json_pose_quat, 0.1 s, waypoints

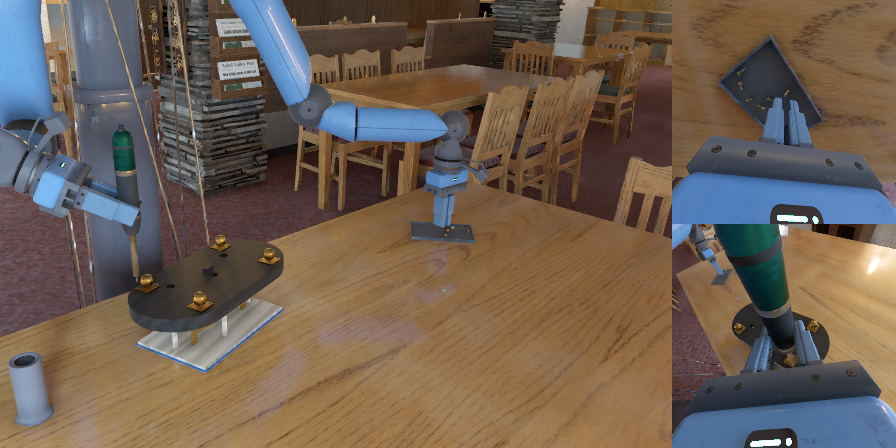R 432 -149 237, 38 81 -45, 91 -42 0, 30. L 365 597 40, 1 -1 -100, 7 -100 1, 9. Base. Camera 1291 -403 573, -74 55 -38, 58 81 3
{"right": {"position": [0.432, -0.149, 0.237], "rotation": [0.281, -0.718, -0.458, -0.442], "gripper": 0.030}, "left": {"position": [0.365, 0.597, 0.040], "rotation": [0.005, 0.999, 0.035, 0.003], "gripper": 0.009}, "base": [0.000, 0.000, 0.000]}

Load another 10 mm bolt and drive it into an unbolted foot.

{"right": {"position": [0.430, -0.148, 0.230], "rotation": [0.278, -0.721, -0.460, -0.438], "gripper": 0.000}, "left": {"position": [0.365, 0.597, 0.020], "rotation": [0.003, 1.000, 0.028, 0.005], "gripper": 0.012}}
